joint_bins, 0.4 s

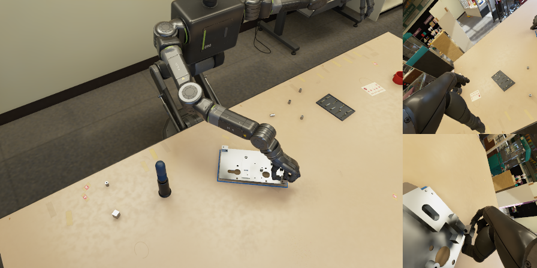R joints 87 15 -73 41 73 -49 -35, 762 -132 27, 27 -23 -94, 62 79 -1, 10, tips 18 29 107, 18 64 108, 7 45 63, -10 43 56, -22 41 51. L joints 95 72 -25 96 80 -115 15, 415 469 367, 0 0 -100, -100 0 0, 96, tips 15 12 123, 21 -106 124, 4 -106 125, -13 -107 122, -28 -104 102. Torso joints 182. Base. Camera 1122 -729 1057, -54 35 -77, 54 84 0

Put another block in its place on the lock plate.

129 125 126 124 126 125 130 0 128 128 128 128 128 128 128 128 128 128 128 128 128 128 128 128 128 128 128 128 128 128 255 128 128 128 128 128 128 128 128 128 128 128 128 128 128 128 128 128 128 128
